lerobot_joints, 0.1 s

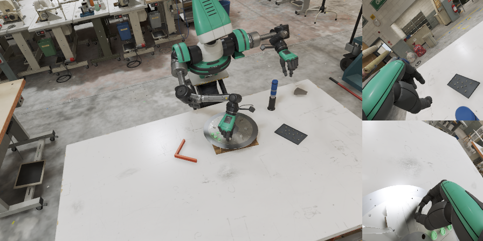R joints 82 13 -58 70 21 -104 85, 678 -120 66, 0 1 -100, 65 -76 -1, 4, tips 15 33 124, 16 59 125, 7 45 63, -10 43 56, -21 42 51. L joints 67 92 -30 133 61 -61 51, 526 299 268, 42 0 -91, -91 0 -42, 18, tips 15 -24 125, 15 -70 126, 6 -43 74, -10 -40 66, -21 -39 59. Torso joints 146. Base. Camera 1569 -506 1064, -75 12 -66, 26 96 -13
{"right_j1.pos": 82.0, "right_j2.pos": 13.5, "right_j3.pos": -58.2, "right_j4.pos": 69.6, "right_j5.pos": 21.3, "right_j6.pos": -104.4, "right_j7.pos": 85.3, "right_grip.pos": 4, "right_thumb_x.pos": 15.5, "right_thumb_y.pos": 33.4, "right_thumb_z.pos": 124.4, "right_index_x.pos": 16.0, "right_index_y.pos": 59.5, "right_index_z.pos": 124.9, "right_middle_x.pos": 6.6, "right_middle_y.pos": 45.0, "right_middle_z.pos": 62.7, "right_ring_x.pos": -9.8, "right_ring_y.pos": 42.6, "right_ring_z.pos": 56.0, "right_little_x.pos": -21.4, "right_little_y.pos": 42.3, "right_little_z.pos": 50.8, "left_j1.pos": 66.9, "left_j2.pos": 91.8, "left_j3.pos": -30.0, "left_j4.pos": 133.3, "left_j5.pos": 61.4, "left_j6.pos": -60.8, "left_j7.pos": 50.6, "left_grip.pos": 19, "left_thumb_x.pos": 15.0, "left_thumb_y.pos": -23.6, "left_thumb_z.pos": 124.7, "left_index_x.pos": 15.0, "left_index_y.pos": -69.9, "left_index_z.pos": 125.8, "left_middle_x.pos": 6.3, "left_middle_y.pos": -43.4, "left_middle_z.pos": 74.2, "left_ring_x.pos": -10.0, "left_ring_y.pos": -40.0, "left_ring_z.pos": 65.9, "left_little_x.pos": -21.3, "left_little_y.pos": -38.8, "left_little_z.pos": 59.2, "t1.pos": 146.5, "forward.pos": 0.0, "left.pos": 0.0, "turn_left.pos": 0.0}

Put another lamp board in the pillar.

{"right_j1.pos": 82.0, "right_j2.pos": 13.5, "right_j3.pos": -58.2, "right_j4.pos": 69.4, "right_j5.pos": 21.3, "right_j6.pos": -104.3, "right_j7.pos": 85.2, "right_grip.pos": 9, "right_thumb_x.pos": 15.5, "right_thumb_y.pos": 30.9, "right_thumb_z.pos": 124.5, "right_index_x.pos": 15.9, "right_index_y.pos": 62.1, "right_index_z.pos": 124.9, "right_middle_x.pos": 6.6, "right_middle_y.pos": 45.0, "right_middle_z.pos": 62.6, "right_ring_x.pos": -9.9, "right_ring_y.pos": 41.9, "right_ring_z.pos": 56.5, "right_little_x.pos": -21.0, "right_little_y.pos": 41.4, "right_little_z.pos": 50.6, "left_j1.pos": 66.9, "left_j2.pos": 91.7, "left_j3.pos": -30.0, "left_j4.pos": 133.2, "left_j5.pos": 61.4, "left_j6.pos": -60.8, "left_j7.pos": 50.6, "left_grip.pos": 19, "left_thumb_x.pos": 14.8, "left_thumb_y.pos": -23.7, "left_thumb_z.pos": 124.7, "left_index_x.pos": 15.0, "left_index_y.pos": -69.8, "left_index_z.pos": 125.8, "left_middle_x.pos": 6.3, "left_middle_y.pos": -43.4, "left_middle_z.pos": 74.3, "left_ring_x.pos": -10.0, "left_ring_y.pos": -39.9, "left_ring_z.pos": 65.8, "left_little_x.pos": -21.3, "left_little_y.pos": -39.0, "left_little_z.pos": 59.0, "t1.pos": 146.4, "forward.pos": 0.0, "left.pos": 0.1, "turn_left.pos": 0.0}
